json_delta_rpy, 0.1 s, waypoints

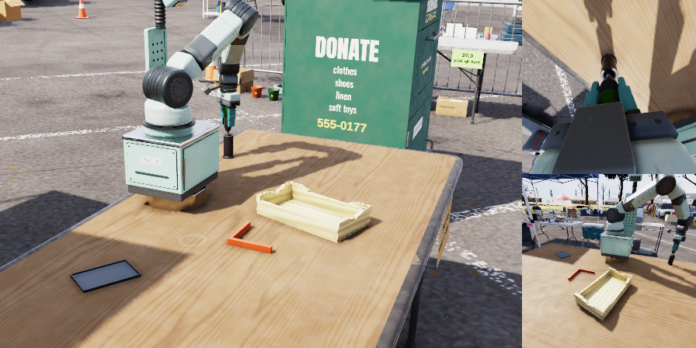R -44 478 142, 0 -1 -100, 86 -52 0, 33. Camera 987 -1631 770, -37 87 -34, 92 39 2

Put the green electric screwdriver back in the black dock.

{"arm": {"position": {"x": 0.3, "y": -0.2, "z": -3.3}, "grip": 0.00}}
